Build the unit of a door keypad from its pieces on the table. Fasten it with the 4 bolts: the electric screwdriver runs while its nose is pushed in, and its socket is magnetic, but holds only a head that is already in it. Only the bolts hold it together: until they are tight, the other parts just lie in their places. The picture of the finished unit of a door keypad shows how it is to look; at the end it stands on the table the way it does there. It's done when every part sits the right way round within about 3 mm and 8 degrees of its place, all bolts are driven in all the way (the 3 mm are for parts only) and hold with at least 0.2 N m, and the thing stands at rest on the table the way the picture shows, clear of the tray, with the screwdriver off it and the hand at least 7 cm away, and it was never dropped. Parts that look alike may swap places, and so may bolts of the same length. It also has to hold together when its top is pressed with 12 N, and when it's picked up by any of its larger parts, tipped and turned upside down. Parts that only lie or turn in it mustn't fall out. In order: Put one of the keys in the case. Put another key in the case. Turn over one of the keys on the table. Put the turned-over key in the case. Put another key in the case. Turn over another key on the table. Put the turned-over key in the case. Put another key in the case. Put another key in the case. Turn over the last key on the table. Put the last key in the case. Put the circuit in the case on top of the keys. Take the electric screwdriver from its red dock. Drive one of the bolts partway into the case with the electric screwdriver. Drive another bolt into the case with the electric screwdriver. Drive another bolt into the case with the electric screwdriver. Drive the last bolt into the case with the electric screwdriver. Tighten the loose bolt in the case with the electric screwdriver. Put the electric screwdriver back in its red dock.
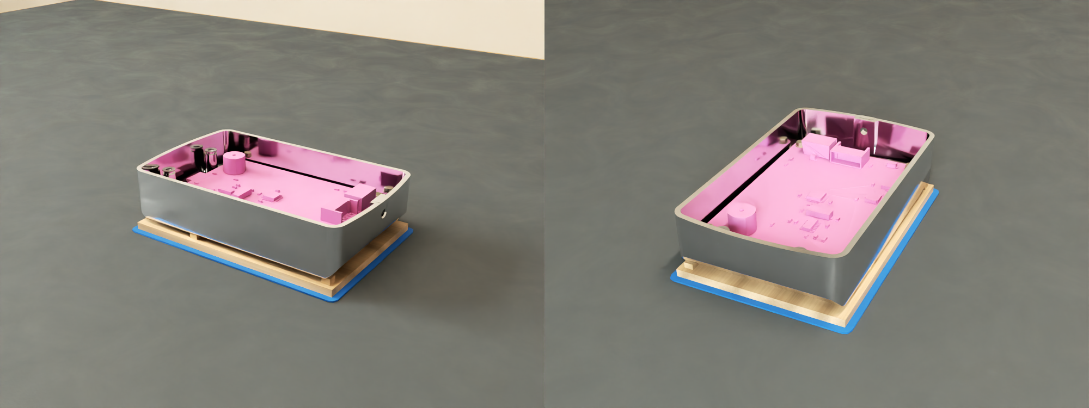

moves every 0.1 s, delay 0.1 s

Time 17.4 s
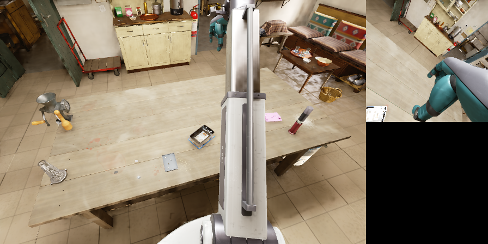C547 R534575438501600500473500596044t515504622i515590621m506536587r492531578l482532570e544539392

Rt501522499i502476494m500498496r500499496l501499496
Rt502532495i503470489m500498496r500499496l502499496
Rt502529492i503475487m501498496r500499496l501499496
Rt502519494i502488492m501499496r500499496l501500496
Rt499470503i497527502m500501503r499501504l500501503
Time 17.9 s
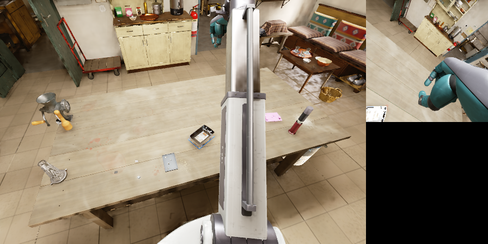C547 R534575438501600500473500596000t517540616i519553610m507533580r492530573l483531564e544539392

Rt501477496i498520497r499500505l499501504
Rt499484489i498519495m499501505r500501504l499500503
Rt497496489i499508495m500502504r500501502l499501505
Rt497492498i499509503m500502503l500501504
Rt499493501i499506504
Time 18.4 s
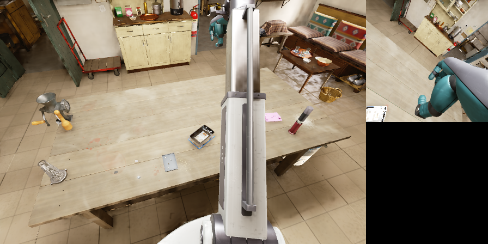C547 R534575438501600500473500596022t516519609i516577607m506535585r491531577l482531568e544539392

hold
hold
Rt501503497i501497496
Rt501506496i501495494
R500501500t501505497i501495495
